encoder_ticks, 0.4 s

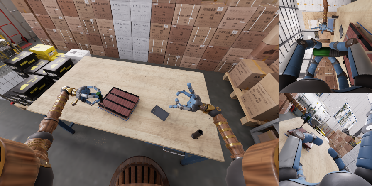R joints 105 40 -103 104 139 -66 -2, 558 -263 259, 34 92 18, 94 -34 1, 29, tips 0 -25 163, 143 0 160, 0 24 163, -146 0 158. L joints 66 45 -69 66 130 -107 -47, 602 322 204, -18 -98 -1, -71 14 -69, 39, tips 0 31 176, 30 2 177, -1 -28 177, -28 -2 176. Torso joints 355. Base. Head 0 50. Camera 111 0 835, 64 0 -77, 0 -100 0
3242,2507,878,3228,3635,1293,2021,29,0,-25,163,143,0,160,0,24,163,-146,0,158,2800,2557,1259,2800,3524,827,1508,39,0,31,176,30,2,177,-1,-28,177,-28,-2,176,355,0,0,2048,2048,2618

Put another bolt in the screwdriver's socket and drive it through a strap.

3195,2588,869,3290,3478,1384,2003,19,0,-20,160,142,0,161,0,17,159,-141,0,162,2817,2566,1269,2895,3548,865,1591,24,-3,10,166,-1,-18,156,18,3,156,2,17,157,355,0,0,2048,2047,2619
